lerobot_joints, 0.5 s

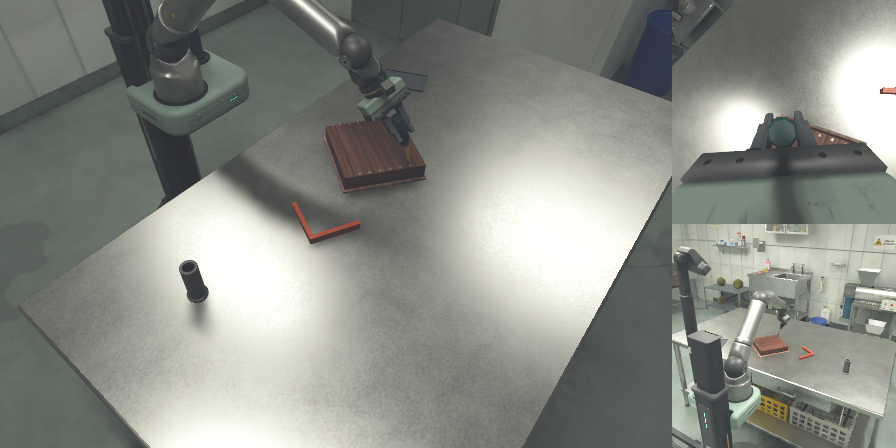R joints -7 38 3 78 10 29 21, 764 131 187, 55 19 -81, -23 -90 -37, 28. Torso joints 429. Base. Camera 1251 -704 933, -42 51 -75, 76 64 0
{"j1.pos": -6.7, "j2.pos": 38.5, "j3.pos": 2.6, "j4.pos": 77.7, "j5.pos": 10.2, "j6.pos": 28.8, "j7.pos": 20.9, "grip.pos": 26, "t1.pos": 429.1, "forward.pos": 0.0, "left.pos": 0.0, "turn_left.pos": 0.0}

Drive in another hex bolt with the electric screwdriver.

{"j1.pos": -27.4, "j2.pos": 32.7, "j3.pos": -11.5, "j4.pos": 84.7, "j5.pos": -1.2, "j6.pos": 32.1, "j7.pos": 38.2, "grip.pos": 0, "t1.pos": 429.4, "forward.pos": 0.0, "left.pos": -0.1, "turn_left.pos": 0.0}
